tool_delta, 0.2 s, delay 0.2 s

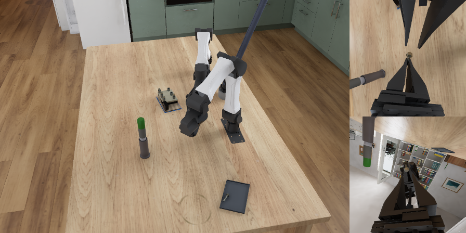R 40 926 1260, -21 16 -96, 87 48 -11, 22. L 24 942 1216, -36 79 50, 87 47 -13, 4. Camera 1064, -2 60 80, 100 4 0

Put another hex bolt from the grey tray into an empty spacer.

R501500503 L500500500500500500496
